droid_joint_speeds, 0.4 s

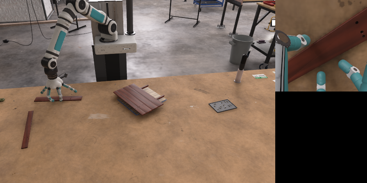R joints 40 46 94 0 40 -35, 498 -366 23, 0 1 -100, 100 -9 0, 69, tips 0 -43 147, 112 -37 129, 25 34 146, -25 34 146, -113 -37 129. Torso joints 635. Base. Camera 1743 0 864, -82 11 -56, 14 99 0

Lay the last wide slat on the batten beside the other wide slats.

[0.00, 0.03, 0.00, 0.00, -0.02, 0.00, 0.59, 0.000, 0.007, 0.002, 0.000, 0.000, 0.000, -0.003, -0.006, 0.000, 0.003, -0.006, 0.000, 0.000, 0.000, 0.000, 0.000, 0.000, 0.000, 0.000]
